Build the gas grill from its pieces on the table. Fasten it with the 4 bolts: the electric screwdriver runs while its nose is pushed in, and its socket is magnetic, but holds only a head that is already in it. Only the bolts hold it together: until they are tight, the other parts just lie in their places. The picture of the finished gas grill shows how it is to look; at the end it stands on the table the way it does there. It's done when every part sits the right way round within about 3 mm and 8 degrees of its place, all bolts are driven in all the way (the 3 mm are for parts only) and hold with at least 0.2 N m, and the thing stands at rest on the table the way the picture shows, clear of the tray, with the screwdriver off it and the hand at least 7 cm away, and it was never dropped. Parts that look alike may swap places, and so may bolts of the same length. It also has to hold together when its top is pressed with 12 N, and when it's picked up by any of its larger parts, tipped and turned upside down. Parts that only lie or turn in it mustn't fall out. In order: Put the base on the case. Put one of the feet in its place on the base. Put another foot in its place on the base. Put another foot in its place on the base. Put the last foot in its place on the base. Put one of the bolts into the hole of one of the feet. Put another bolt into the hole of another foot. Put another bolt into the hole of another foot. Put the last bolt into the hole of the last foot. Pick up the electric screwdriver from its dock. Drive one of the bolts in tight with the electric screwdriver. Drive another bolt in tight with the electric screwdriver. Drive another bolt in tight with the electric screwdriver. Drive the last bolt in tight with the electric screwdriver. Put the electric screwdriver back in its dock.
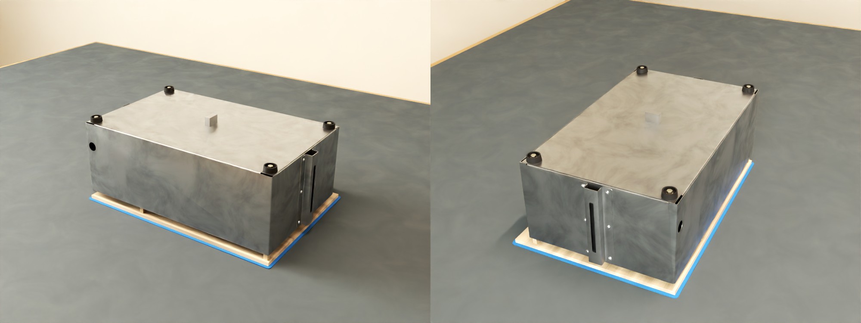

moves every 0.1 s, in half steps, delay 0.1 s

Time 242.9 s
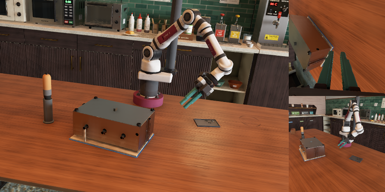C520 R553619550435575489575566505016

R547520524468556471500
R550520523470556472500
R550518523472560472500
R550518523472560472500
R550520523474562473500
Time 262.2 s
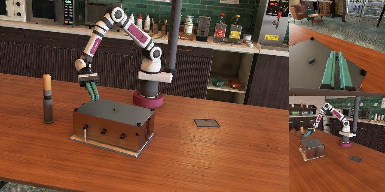C520 R457604518532528410405504468006

R481532495495510505500
R496518499
R500506500
R500502500502500500500
hold
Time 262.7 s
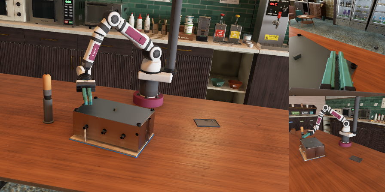C520 R453609517524525406403500475006

hold
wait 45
R492500498
R478500497
R468500496
R465502493
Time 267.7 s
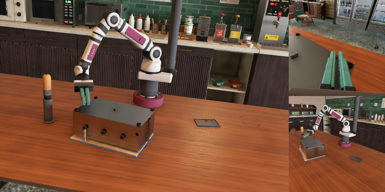C520 R450609516525526407403500474006

R463504493
R465502493
R474504496
R486508497
R496508499
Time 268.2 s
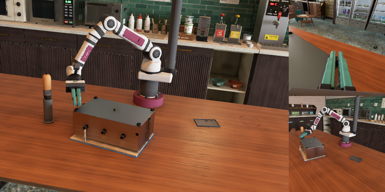C520 R442610515525526407403500474006

hold
hold
R500500500
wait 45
R500500500497500503500
hold
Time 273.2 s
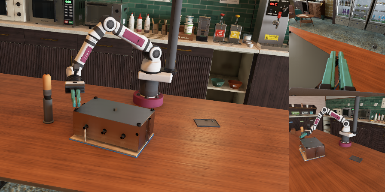C520 R442611515524526406403499475006

R500502500500500502500
hold
R500502498
R499502498
R498502500
R500502502
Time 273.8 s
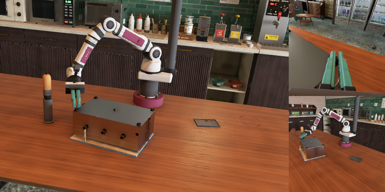C520 R442611514524525406403498475006

hold
R500502500
hold
hold
hold
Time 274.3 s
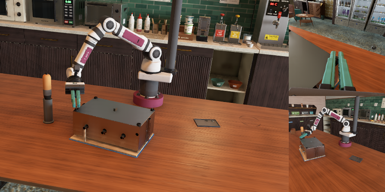C520 R442612515524525406403498475006

hold
hold
hold
hold
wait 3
R500502498
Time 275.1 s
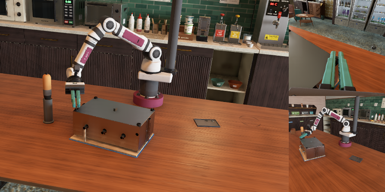C520 R442612515524525406403498475006

hold
hold
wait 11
R500504500
R500506500
hold
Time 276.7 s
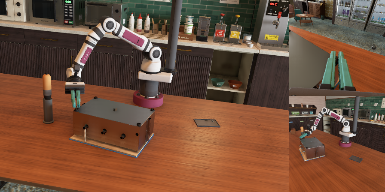C520 R442612515524525406403498475006

R500502498
R500504500
R500504500
R500504500
R500504500
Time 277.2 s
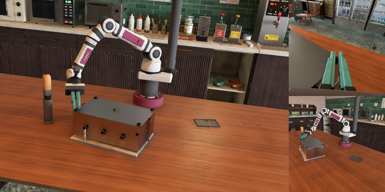C520 R442613515524525406403498475006

R500506500
hold
hold
hold
R500504500
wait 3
R500502500
hold
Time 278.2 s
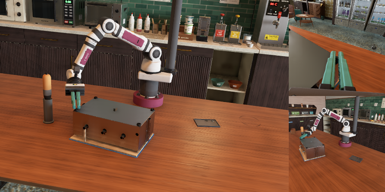C520 R442613514524525406403498475006

hold
hold
hold
hold
hold
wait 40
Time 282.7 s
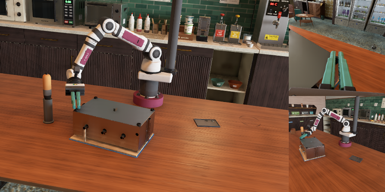C520 R442613514524525406403498475006

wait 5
R500502500500500500516
hold
hold
hold
R500500500
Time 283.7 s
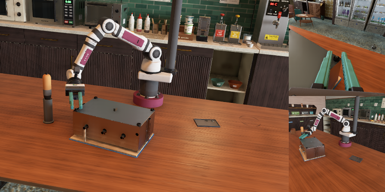C520 R442613514524525406403498475022

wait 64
R502490500500500502500
R502470500
R517460504501488511500
R548462514501470527500
R569468522500456541503
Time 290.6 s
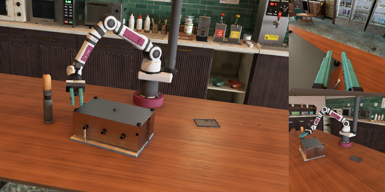C520 R443608515526526407404494472022

R576474525499448545500
R576480527497444545500
R576482527493444544495
R573484529491444543500
R571488528489442543500
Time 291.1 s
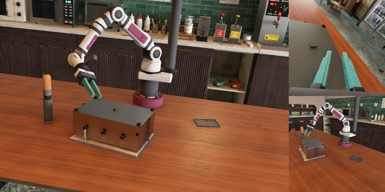C520 R463602522550540423435459436025

R569490528486442540500
R567492527484440537500
R567494529484440537500
R567494529483440535500
R567498529480440532503
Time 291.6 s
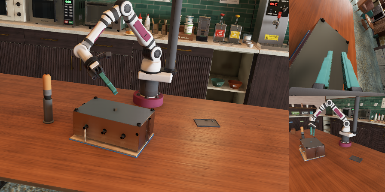C520 R482600530565555448493435424020

R565504529478438530500
R565508529478438530497
R565510527477438527500
R563510526477438525493
R562510526476436523500
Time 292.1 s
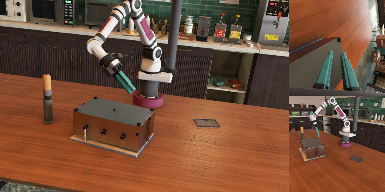C520 R499602538570566473549428450017

R562510526476436521500
R560510523474436520500
R560510525475436518500
R560510525475436516500
R560512525474436514500
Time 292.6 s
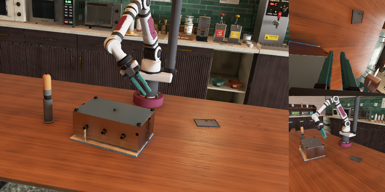C520 R514605545564577495577436505016

R557512527474436512500
R556510524474436512500
R556510522475436510500
R558510523477436509500
R558510523477436509500
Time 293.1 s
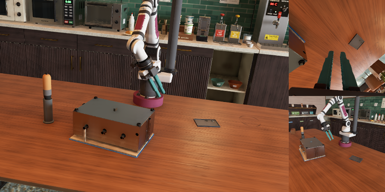C520 R529609551551585510564454562016

R557508521476436506500
R557508521476434504500
R555506518479434503500
R555508518479434503500
R556510516479434503500
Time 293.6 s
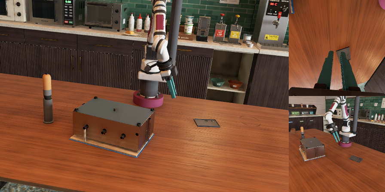C520 R545611556534592518511477597016

R557512519479434501500
R557514519479434501500
R556516516479434501500
R556518516482434499500
R556520516482432499500
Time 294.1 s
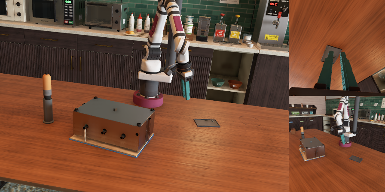C520 R559614560521596517458494590016

R554524516482432499500
R554530516482434498500
R556532516482434498500
R556532516484432498500
R558534517484432498500
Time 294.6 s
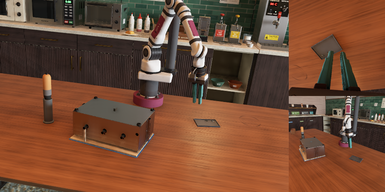C520 R574621564512599511413505548016

R558536517484434498500
R558536517484432498500
R558538515484432496500
R558540515484434496500
R557540512484436496500
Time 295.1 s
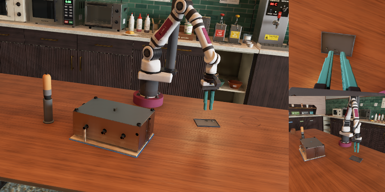C520 R591631568508600502401508486016

R545540511488448497500
R525542506494472499500
R510534501
R502518499
hold
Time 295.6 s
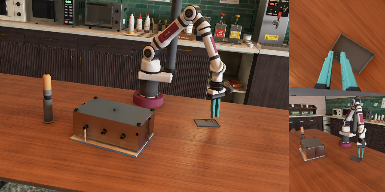C520 R600641571508600496413506451016

R500500500
hold
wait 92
R500502500500500500496
R500510502500502500500
R498518501498506500494
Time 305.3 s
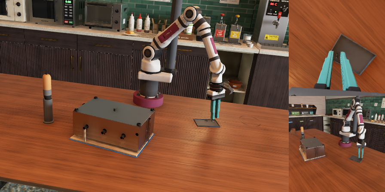C520 R600642571509600496413506451016

R498520501498506500500
R498516501500506500500
R498512501
R500508500
hold
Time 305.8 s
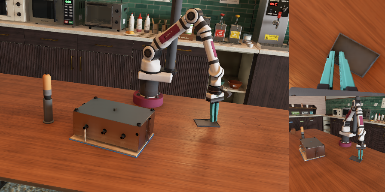C520 R600646571509600495411506455010

hold
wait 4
R500502498
hold
R503502497
hold
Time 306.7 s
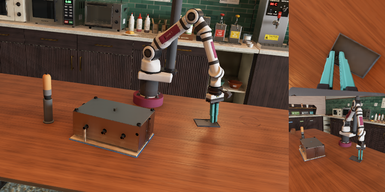C520 R600647571509600496411506455010

hold
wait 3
R500502500500500500490
hold
hold
hold
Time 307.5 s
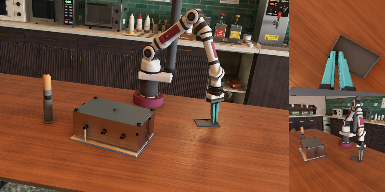C520 R600647571509599496411506455006

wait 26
R498494500
R497476497498502500500
R485462486493508502500
R465458468485516509500
R445458455476524513500
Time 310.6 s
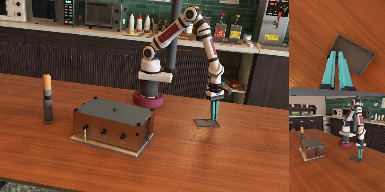C520 R599642569509599493410505457006

R431460447471530515500
R424460442469534517500
R419458436466536518500
R416460431464538520500
R414464431462540521500
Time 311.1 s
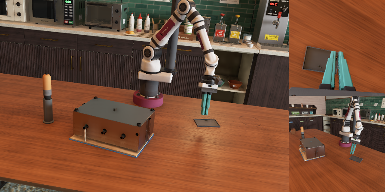C520 R578630553489594467402484488006

R414464431462540521500
R416466431462540521500
R414468431460540521500
R412468430460540521500
R412468432462538519500
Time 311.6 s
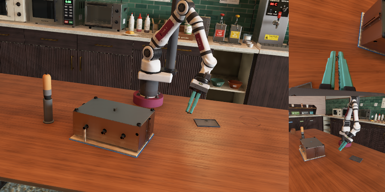C520 R557621536461577449408471526006

R411466436462538519500
R410466438460540521500
R410468438460540521500
R410470440462538521500
R410470440462540521500
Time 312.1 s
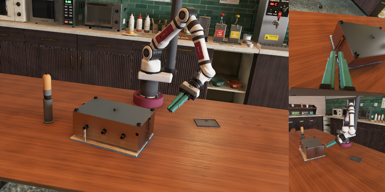C520 R532612519431550448430473566006

R412472441462540521500
R412476441462538521500
R415482444462536519500
R422490449465534518500
R441504462474526514500
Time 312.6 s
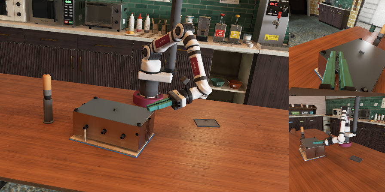C520 R509605504408521466463491593006

R469522482487512509500
R491526494
hold
R500504500
hold
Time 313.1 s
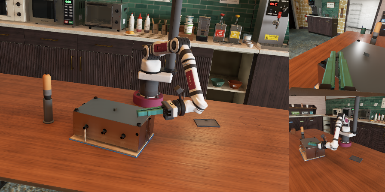C520 R501608500404511475475500597006

hold
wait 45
R501500494498500500500
R505502481
R506504468
R507506465
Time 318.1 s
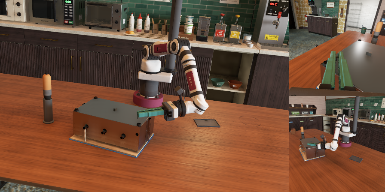C520 R501608497404511476476501597006

R506506468
R502508482
R500510494
hold
hold
